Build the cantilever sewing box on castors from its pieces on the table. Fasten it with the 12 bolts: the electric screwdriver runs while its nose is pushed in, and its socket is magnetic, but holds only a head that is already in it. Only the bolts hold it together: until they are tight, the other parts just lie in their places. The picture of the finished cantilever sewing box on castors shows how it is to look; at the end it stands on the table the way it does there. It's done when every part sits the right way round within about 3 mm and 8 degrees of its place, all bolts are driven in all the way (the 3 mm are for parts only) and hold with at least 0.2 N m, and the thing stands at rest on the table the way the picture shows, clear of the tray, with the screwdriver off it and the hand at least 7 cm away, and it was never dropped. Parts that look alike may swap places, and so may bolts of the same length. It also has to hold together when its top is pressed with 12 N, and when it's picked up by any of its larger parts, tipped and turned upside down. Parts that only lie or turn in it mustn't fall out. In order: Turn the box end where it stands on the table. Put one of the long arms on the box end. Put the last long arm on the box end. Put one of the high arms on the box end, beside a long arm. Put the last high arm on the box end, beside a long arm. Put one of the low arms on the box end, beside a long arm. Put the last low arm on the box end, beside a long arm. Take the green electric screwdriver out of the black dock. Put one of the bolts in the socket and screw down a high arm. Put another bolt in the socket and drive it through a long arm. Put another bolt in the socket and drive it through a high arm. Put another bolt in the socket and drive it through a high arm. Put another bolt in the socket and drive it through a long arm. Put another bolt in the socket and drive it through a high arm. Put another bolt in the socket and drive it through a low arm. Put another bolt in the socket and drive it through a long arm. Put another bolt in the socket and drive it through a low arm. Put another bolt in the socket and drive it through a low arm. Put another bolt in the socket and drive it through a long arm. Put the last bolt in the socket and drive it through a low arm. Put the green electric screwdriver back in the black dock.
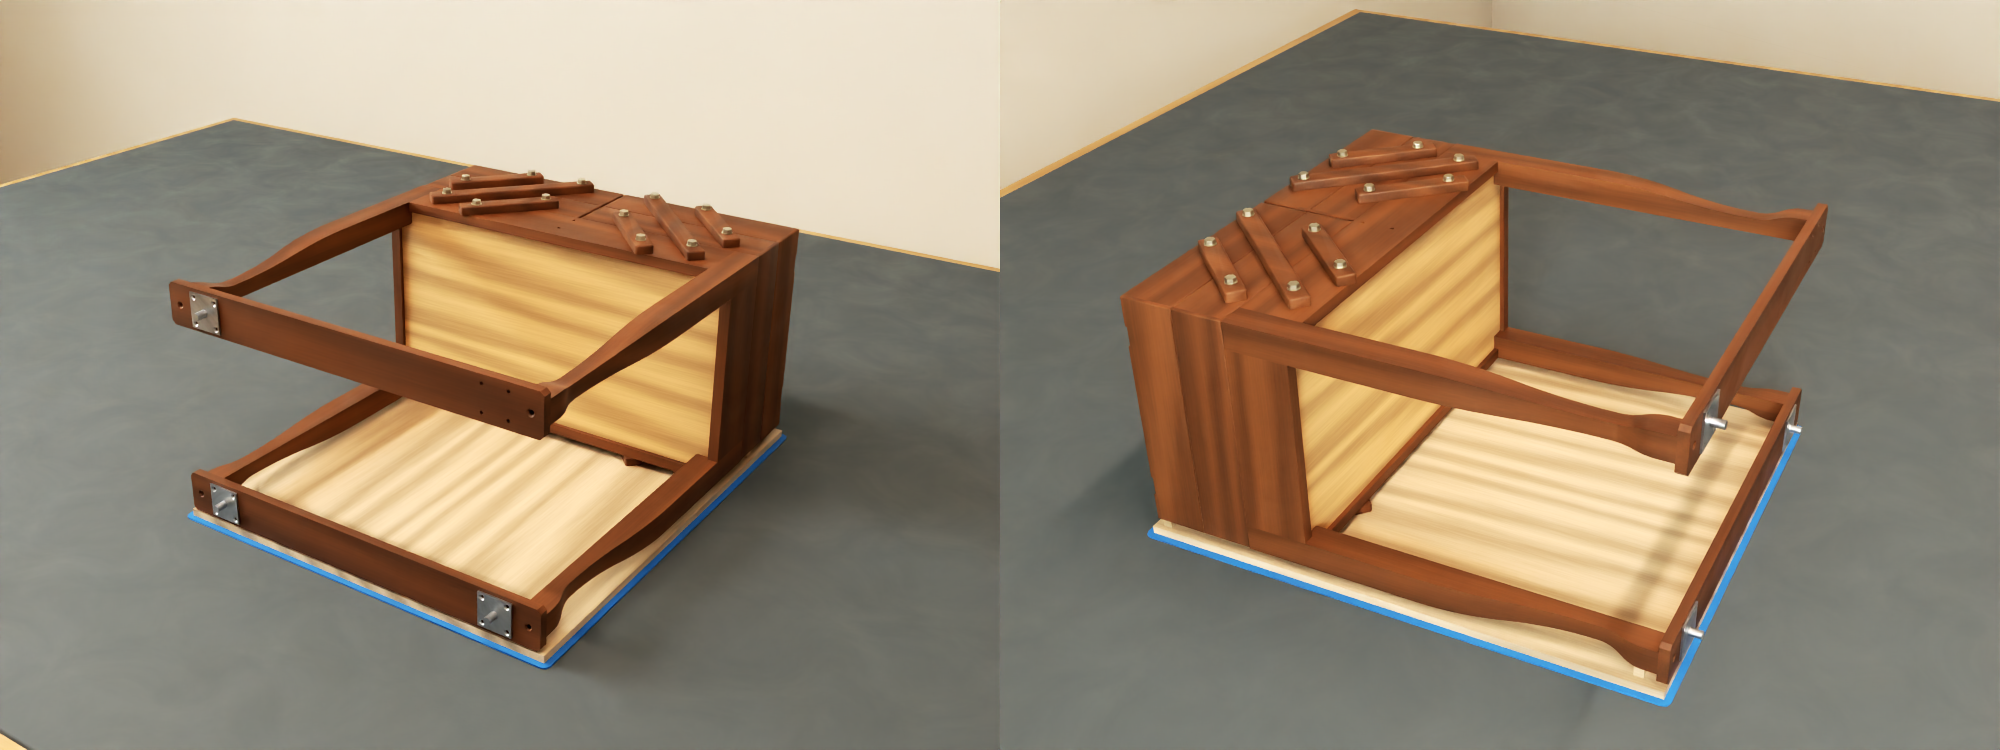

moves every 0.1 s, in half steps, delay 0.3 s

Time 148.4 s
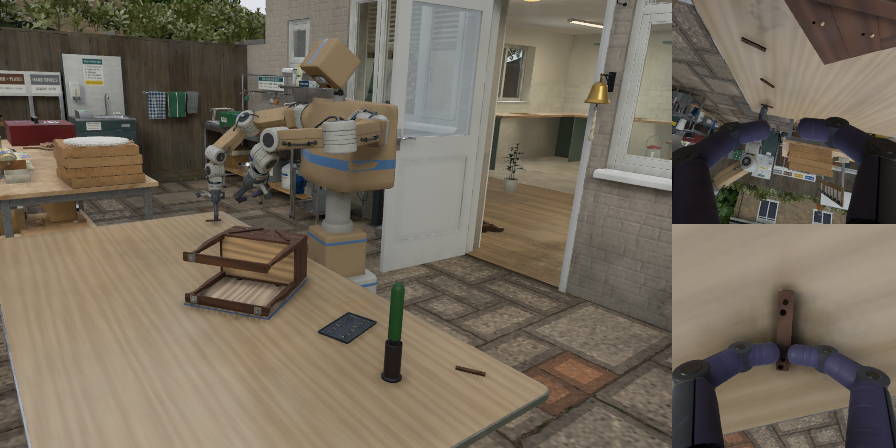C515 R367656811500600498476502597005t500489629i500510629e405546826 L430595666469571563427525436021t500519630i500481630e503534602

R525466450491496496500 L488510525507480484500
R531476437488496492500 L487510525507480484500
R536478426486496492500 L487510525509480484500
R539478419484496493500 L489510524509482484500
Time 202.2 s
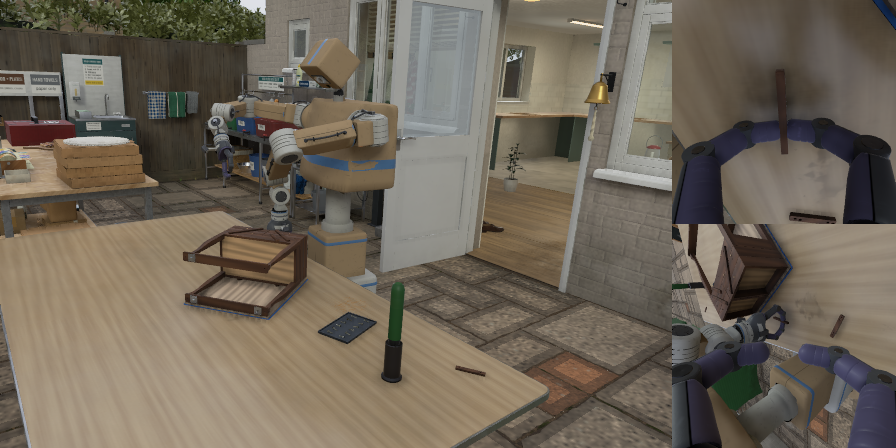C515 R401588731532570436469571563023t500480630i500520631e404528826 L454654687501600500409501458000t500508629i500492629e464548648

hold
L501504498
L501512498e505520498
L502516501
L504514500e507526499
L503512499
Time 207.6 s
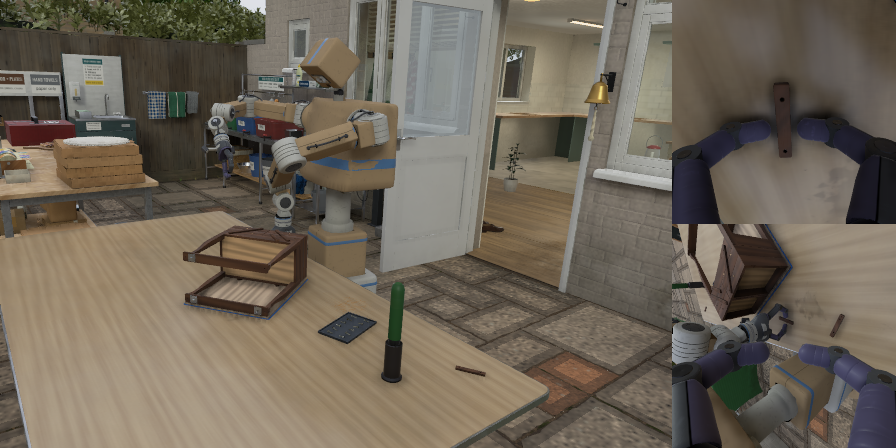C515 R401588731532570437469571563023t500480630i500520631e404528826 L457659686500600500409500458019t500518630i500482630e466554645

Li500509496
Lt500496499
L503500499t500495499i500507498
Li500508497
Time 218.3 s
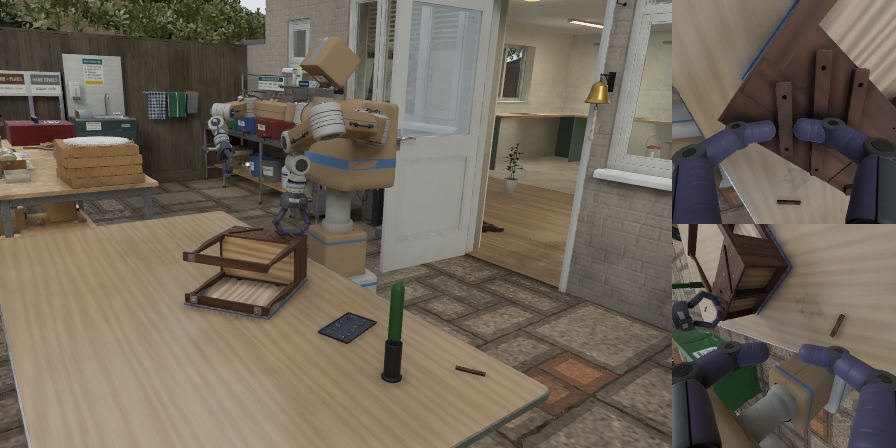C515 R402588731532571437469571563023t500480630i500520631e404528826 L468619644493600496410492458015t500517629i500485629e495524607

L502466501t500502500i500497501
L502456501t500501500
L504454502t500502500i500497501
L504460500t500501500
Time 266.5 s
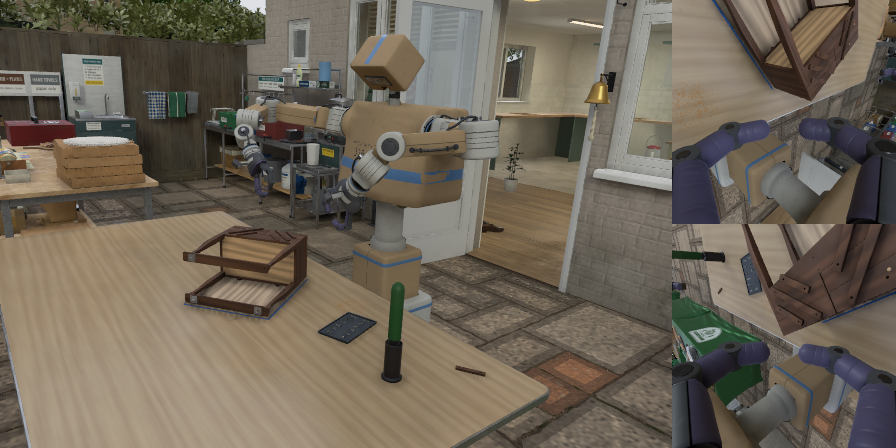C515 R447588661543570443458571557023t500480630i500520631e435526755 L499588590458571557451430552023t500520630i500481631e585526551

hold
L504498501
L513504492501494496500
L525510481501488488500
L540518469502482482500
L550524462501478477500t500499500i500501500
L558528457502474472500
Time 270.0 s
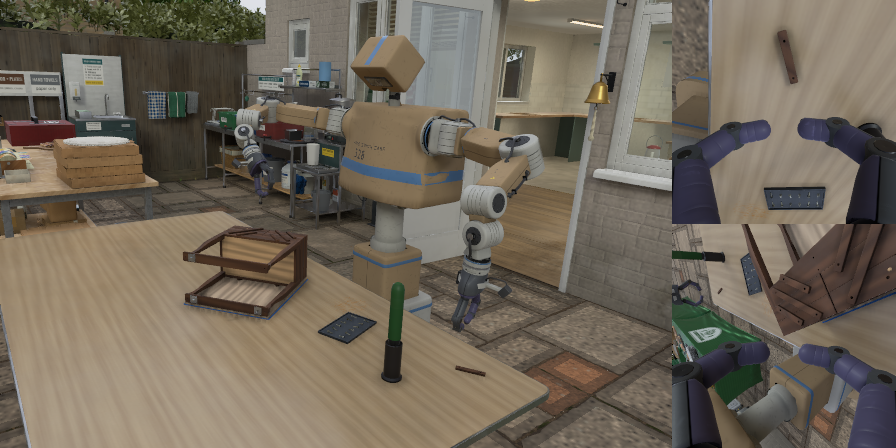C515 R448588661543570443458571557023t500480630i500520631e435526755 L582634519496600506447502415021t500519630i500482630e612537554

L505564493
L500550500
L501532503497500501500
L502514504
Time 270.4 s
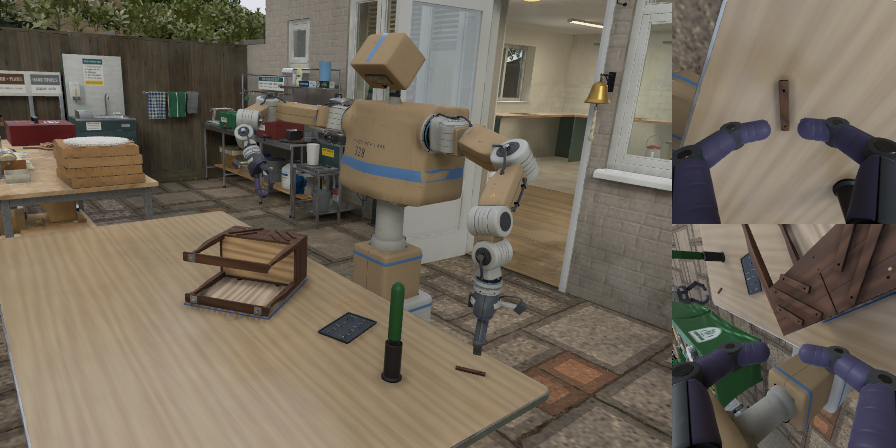C515 R448588661543570443458571557023t500480630i500520631e435526755 L588646514501600501463501407021t500519630i500482630e605543553

hold
hold
hold
hold
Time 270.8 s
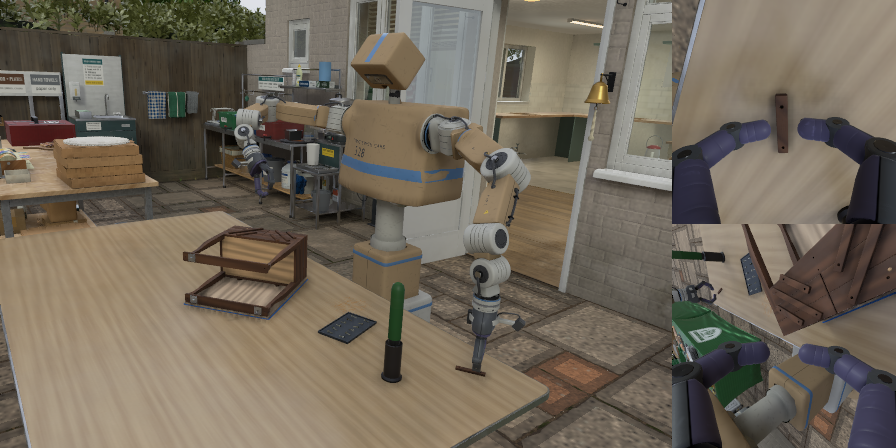C515 R448588661542570443458571557023t500480630i500520631e435526755 L589653514500600500463501407021t500519630i500482630e603545553

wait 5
L497500505
L490508508
L486514510500502500500
L487516513
L489514512
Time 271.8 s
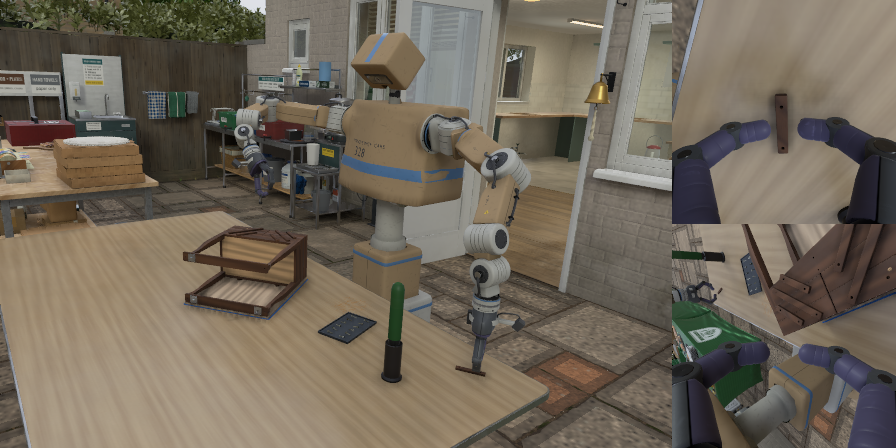C515 R448588661543570443458571557023t500480630i500520631e435526755 L588653514500600500463500407021t500519630i500482630e603546553

L489512509500502500500
L493510507
L498506503
L501504503
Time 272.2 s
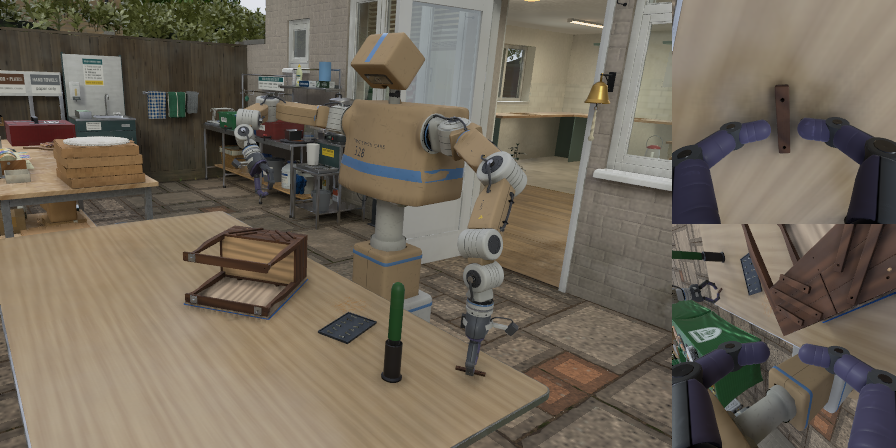C515 R447588661543570443458571557023t500480630i500520631e435526755 L585657516500600500462500408021t500519630i500482630e601548553

L501502503
L501500503
hold
L501500503
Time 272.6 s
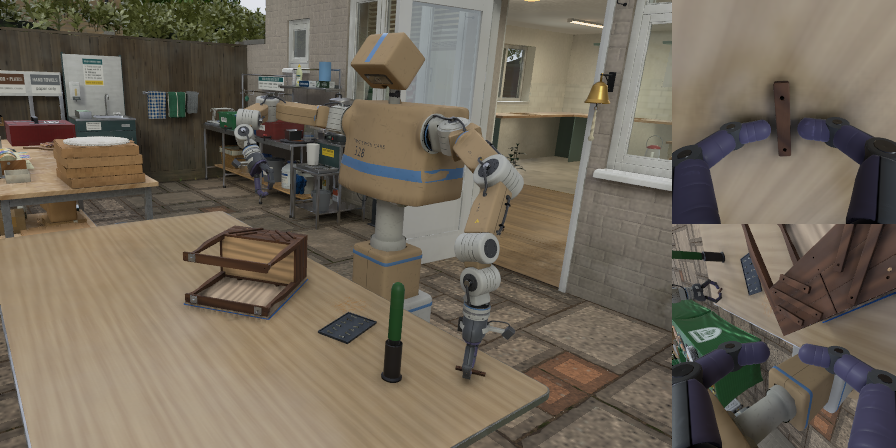C515 R447588661543570443458571557023t500480630i500520631e435526755 L584659516500600500461501408021t500519630i500482630e600549553

Li500499501
hold
Lt500501501
Li500500501
Lt500497499i500505498
Lt500494498i500510496
Lt500492497i500512495
Lt500494498i500509496
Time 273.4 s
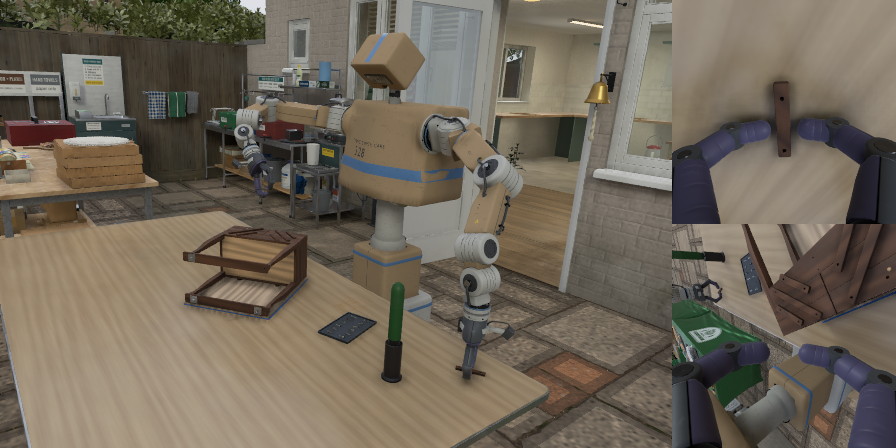C515 R447588661543570443458571557023t500480630i500520631e435526755 L584659516500600500461500408020t500519629i500482630e599550553

Lt500496499i500505499
L502498504t500495499i500506498
Lt500494498i500508497
Li500509497
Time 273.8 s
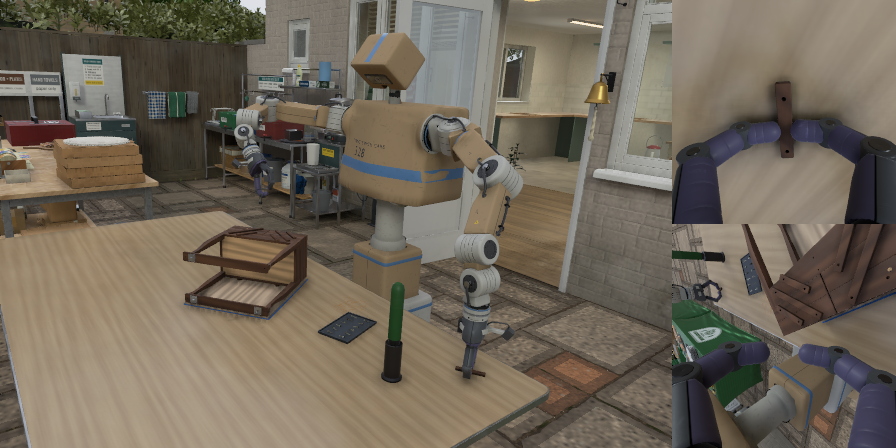C515 R447588661543570443458571557023t500480630i500520631e435526755 L584659516500600500461501408007t500513628i500489628e599550553

Lt500493497
Li500509496
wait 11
L502496504
L502494504
L501490503499502502500
L499484502t500493497i500511494
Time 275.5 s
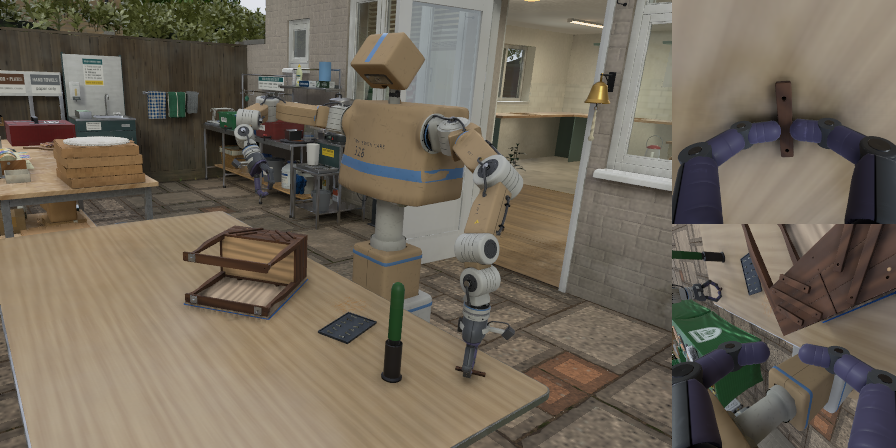C515 R447588661543570443458571557023t500480630i500520631e435526755 L584659516500600500461501408006t500513629i500490629e600549553

L499474502500504500500
L501464503500506500500
L497452508500508500500t500492496
L488444514500512500500
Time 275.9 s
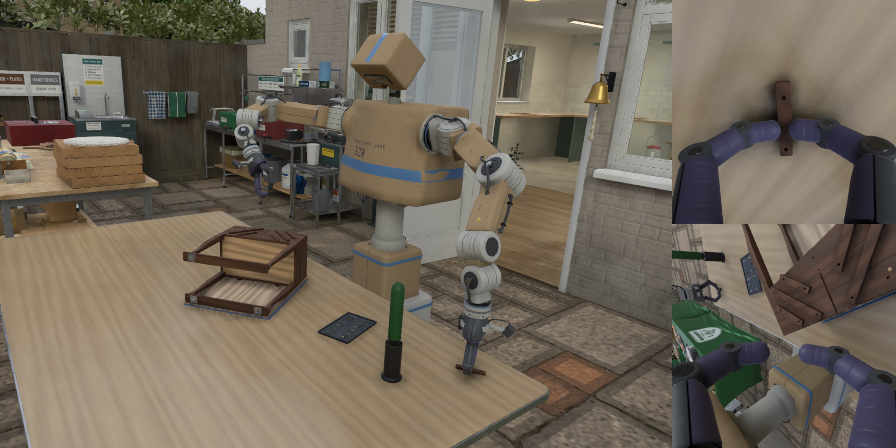C515 R448588661543570443458571557023t500480630i500520631e435526755 L584656516500600500460500408006t500512630i500490629e601547553

L468444526500522500500
L451450539500528500500
L441460547500530500500
L437464549501532498500
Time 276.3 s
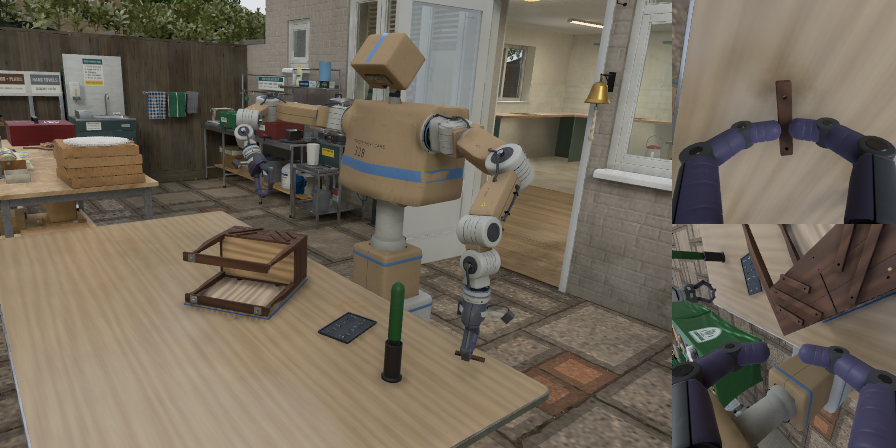C515 R448588661543570443458571557023t500480630i500520631e435526755 L581646519500600500451500413006t500512630i500490629e607541553

L436466551503534499500
L438464552502532501500
L439464550500532500500t500492495
L439464550500532500500e462484491
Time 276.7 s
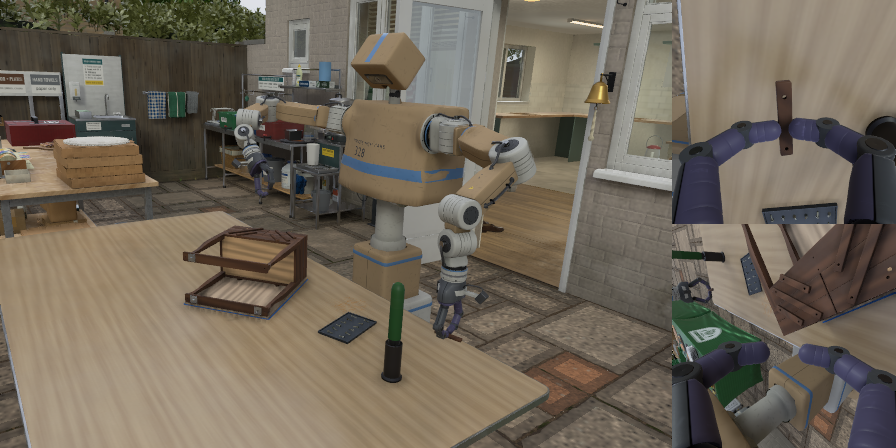C515 R447588661543570443458571557023t500480630i500520631e435526755 L568639528500600500432500426006t500512630i500490629e606538552

L439466550503532499500
L439468550503532499500
L438466552500534500500
L439462550500532500500
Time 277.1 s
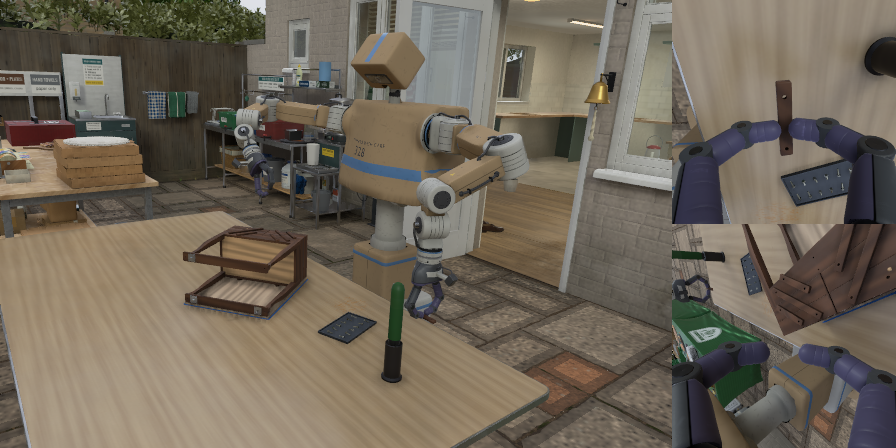C515 R447588661543570443458571556023t500480630i500520631e435525755 L556632538500600500417500444005t500512630i500490629e600535551

L437462554500532500500
L436462555502534501500
L435464552502534501500e433478503
Re499504497 L437464549500532500500i500510495
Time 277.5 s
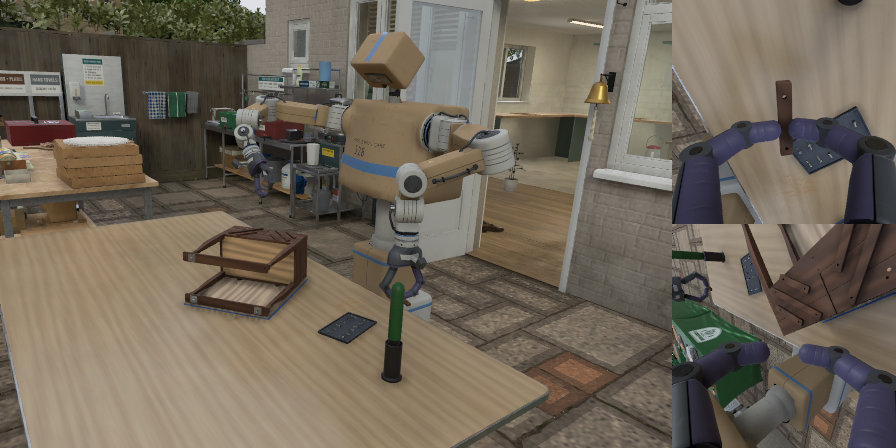C515 R447588661543570443458571557023t500480630i500520631e435525755 L542625548500600499407500464005t500512630i500490629e590532550

L437466549500532500500e427464511
L442468550501532498500
L440458549500532500500i500511494
L441462551502532501500e431464523
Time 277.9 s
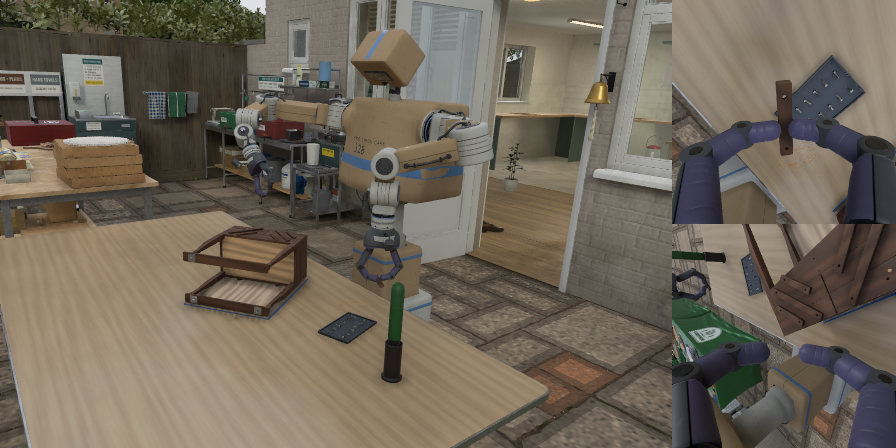C515 R447589661543570443458571557023t500480630i500520631e435526755 L529619559500600500401500488005t500512630i500490629e577528551

L443468551502532501500
L442468550500532500500e431468533
L439468550500532500500
L437464549502534501500
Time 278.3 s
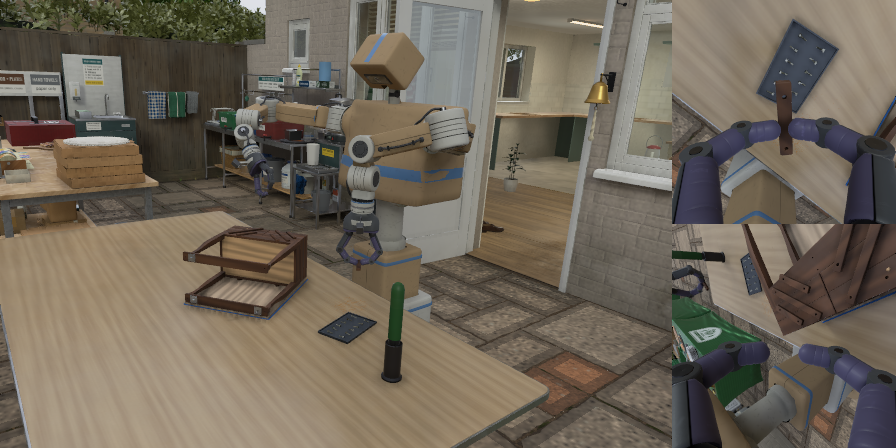C515 R447588661543570443458571556023t500480630i500520631e435526755 L516611569500600500401500511005t500512630i500490630e564520556

L440464549502532501500
L442466550500532500500
L442466550500532500500
L442466550501532503500
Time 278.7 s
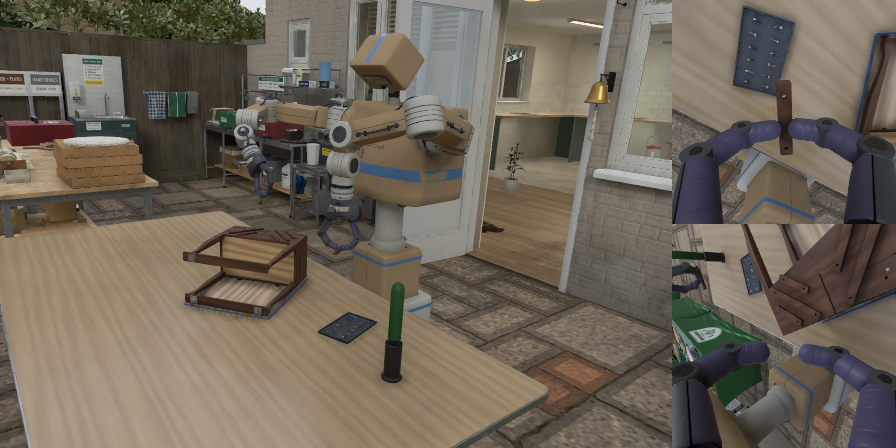C515 R447588661543570443458571556023t500480630i500520631e435526755 L503605579500600500406500534005t500512630i500490630e551515563

L443466548501530503500
L452470542500526500500
L464476531500520500500
L480484518501512503500
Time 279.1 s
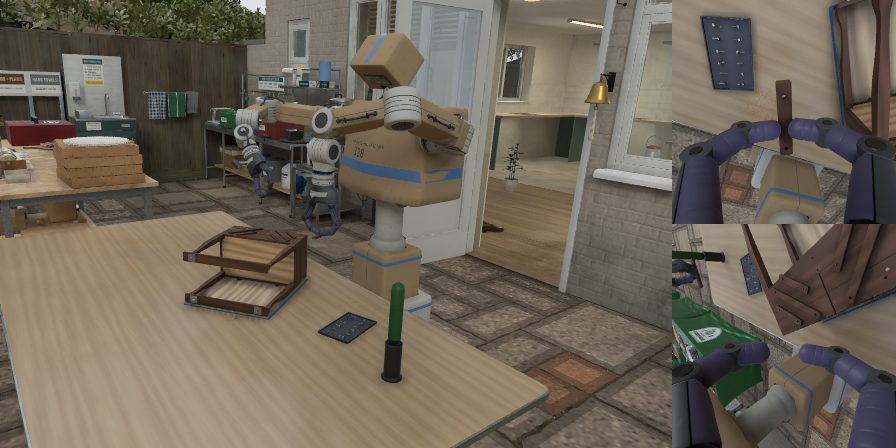C515 R447588661543570443458571557023t500480630i500520631e435526755 L490598589500600500416500554005t500512630i500490630e540511573

L494492508501506503500
hold
Lt500492494
hold
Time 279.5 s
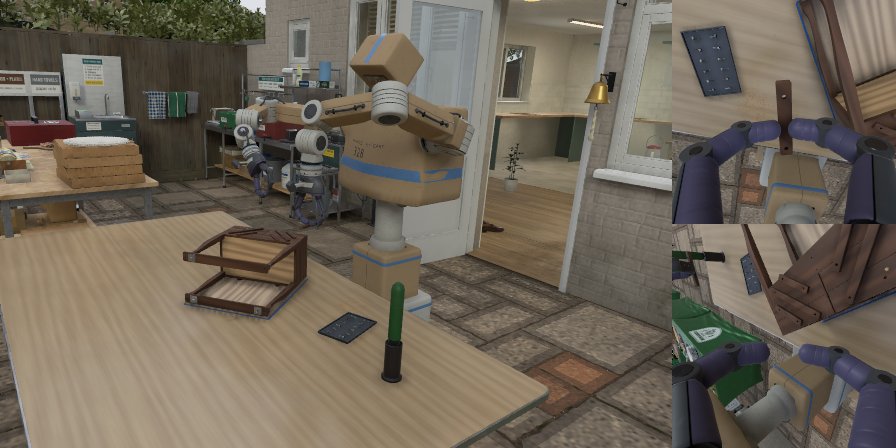C515 R447588661543570443458571556023t500480630i500520631e435526755 L484595594500600500422499563005t500512630i500490630e535509579

hold
L503498499 B500499499
B501493491
B504481475
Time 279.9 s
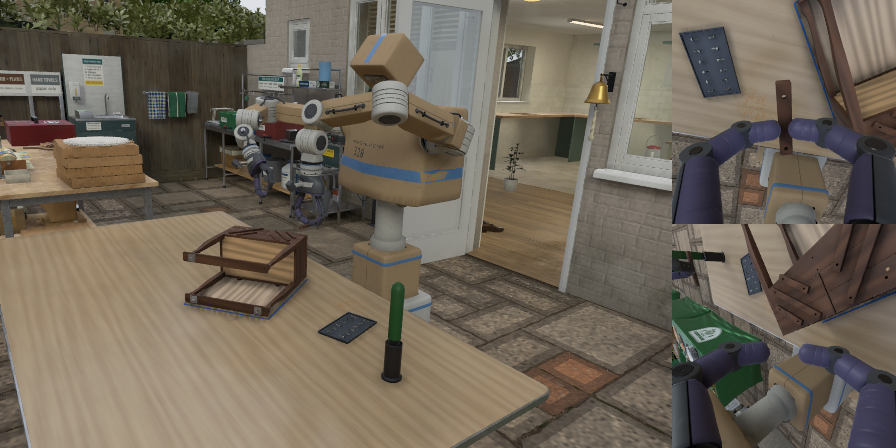C515 R447588661543570443458571556023t500480630i500520631e435526755 L484595594499600500422499563005t500512630i500490630e535509579

L499498504498500499500 B506468458
B507457444
B507450435
L504496505 B508447431
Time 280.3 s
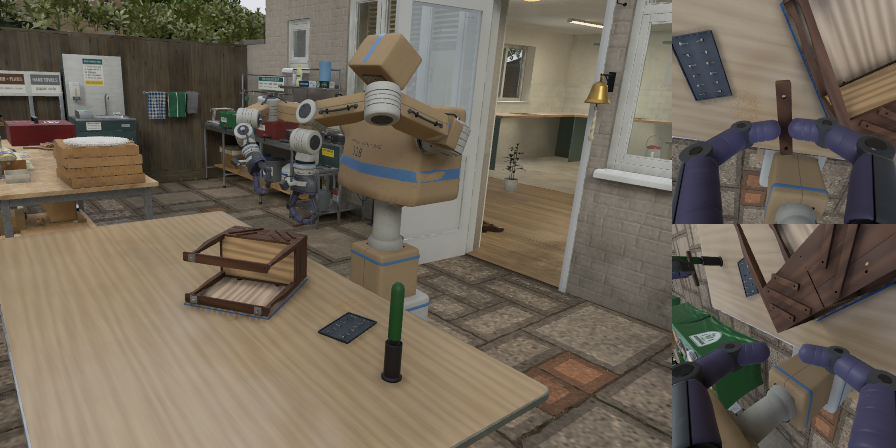C515 R442588672539571441462571559023t500480630i500520631e434526768 L474595602499600501426499568005t500512630i500490630e523509586

B508449434
B507456443
B505466456
B504478472
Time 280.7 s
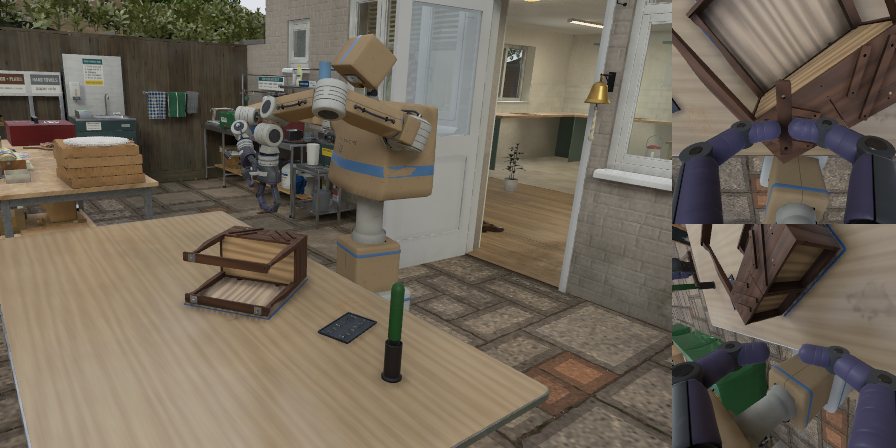C515 R426588710527570434474571565023t500480630i500520631e438526804 L445595635500600500441500580005t500512630i500490630e491509608

hold
hold
hold
hold
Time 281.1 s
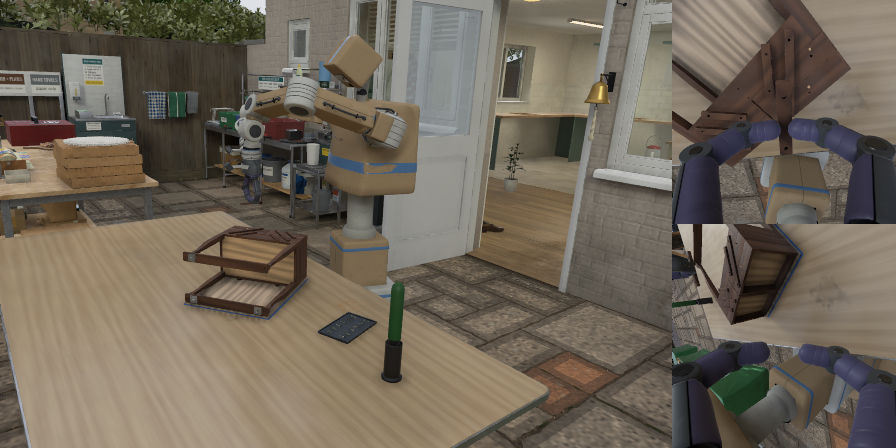C515 R422588728521570432480571567023t500480630i500520631e442526820 L434595652500600500448500585005t500512630i500490630e477509620

hold
hold
hold
Lt500493495
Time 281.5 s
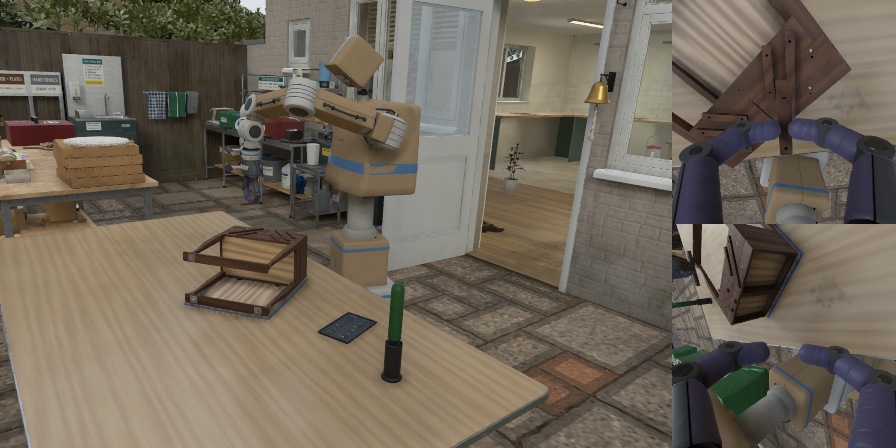C515 R422588727521570432480571567023t500480630i500520631e442526820 L434595651500600500448500585005t500512630i500490630e477509621

hold
hold
hold
hold
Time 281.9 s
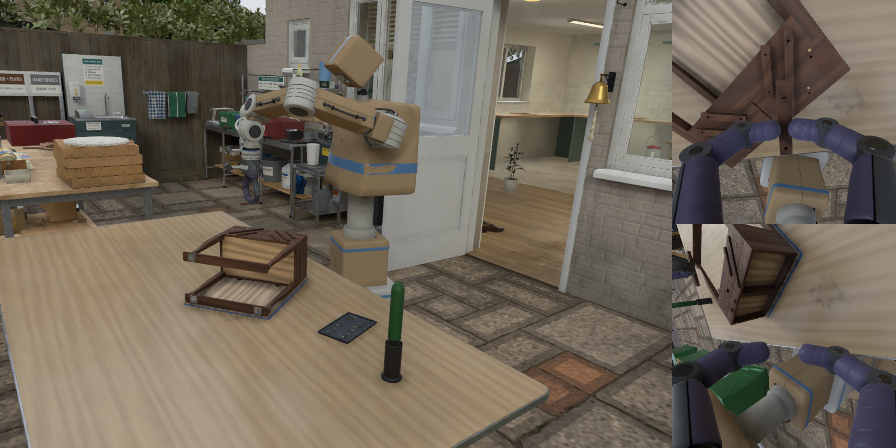C515 R422588727521570432480571567023t500480630i500520631e442526820 L435595651500600500448500585005t500512630i500490630e477509621

hold
L502502501
L495512503
L485526509
L477540515
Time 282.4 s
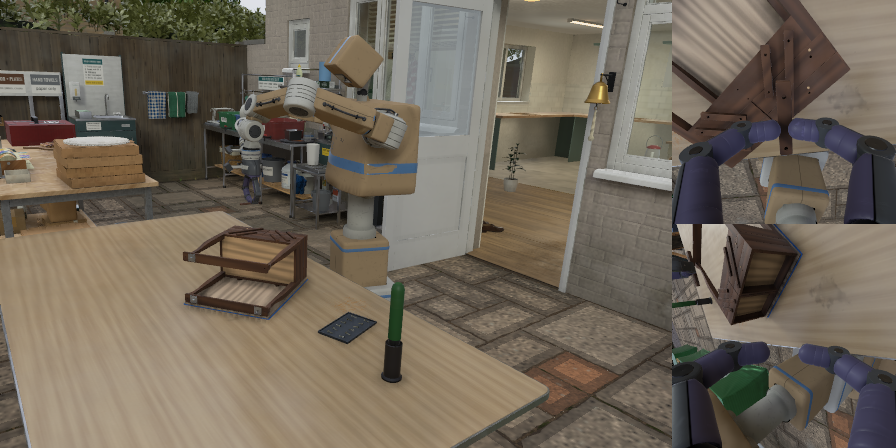C515 R422588727521570432480571567023t500480630i500520631e442526820 L435595651500600500448500585005t500512630i500490630e477509621

L473548518498500499500
L475550516495500497500
L482546512491500496500
L492540506489500495500
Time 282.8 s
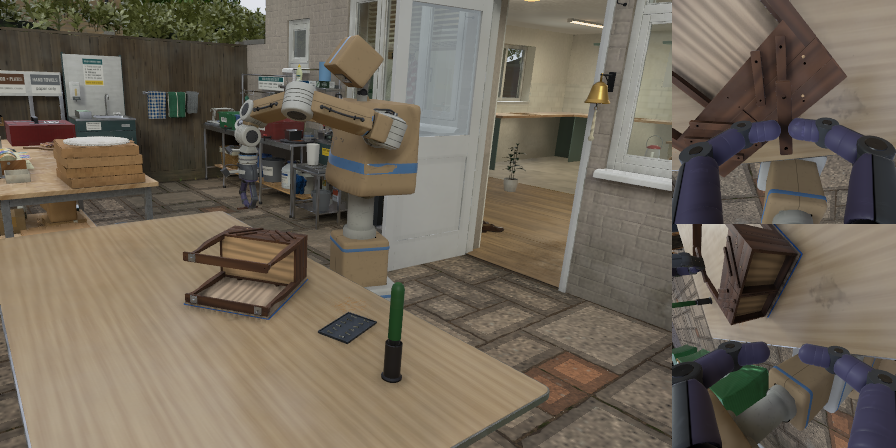C515 R422588727521570432480571567023t500480630i500520631e442526820 L430602653500600500448500585005t500512630i500490630e473515627

L501534502490500497500
L504526499
L505518497498500499500
L505506497
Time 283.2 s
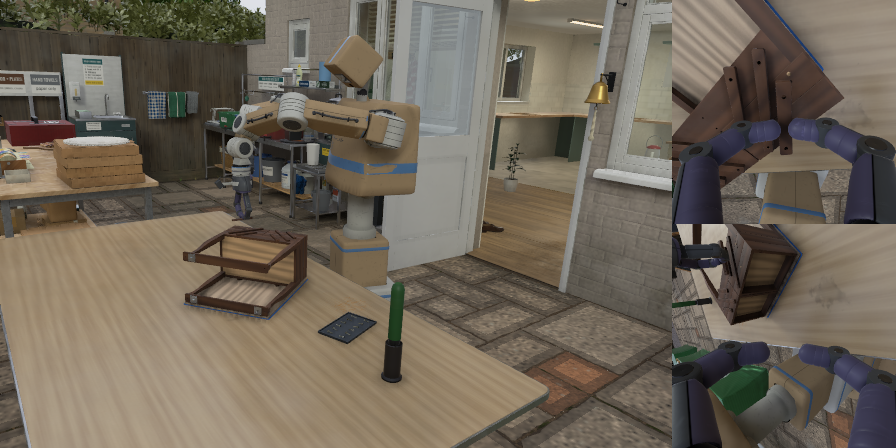C515 R422588727521570432480571567023t500480630i500520631e442526820 L427612656505600494448508585005t500512630i500490630e470522639

hold
hold
hold
hold
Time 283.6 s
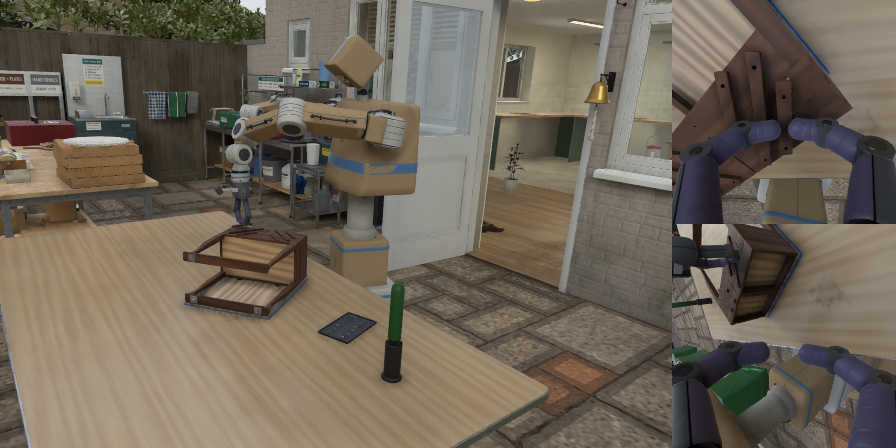C515 R422588727521570432480571567023t500480630i500520631e442526820 L427615655505600492448510585005t500512630i500490630e470524640

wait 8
L504500499
L501504502
L501506504
L501506502499500502500
L502504501
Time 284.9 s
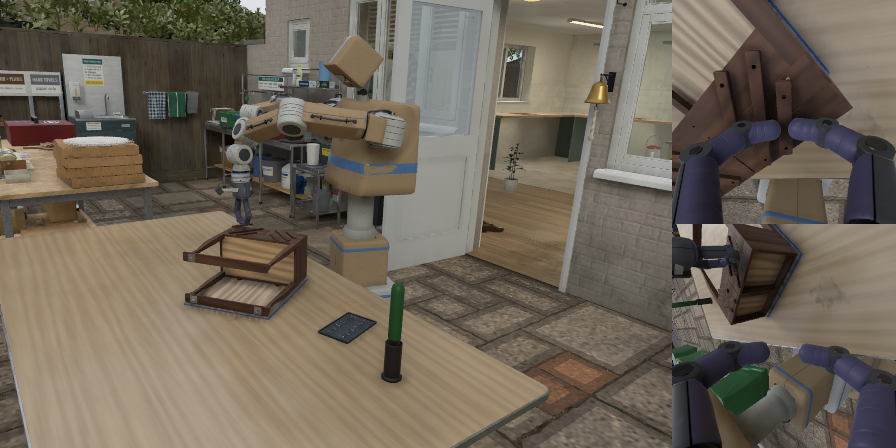C515 R422588727521570432480571567023t500480630i500520631e442526820 L427616656505600492448510585005t500512630i500490630e470525640

L504502499
L504502499
hold
L504502499
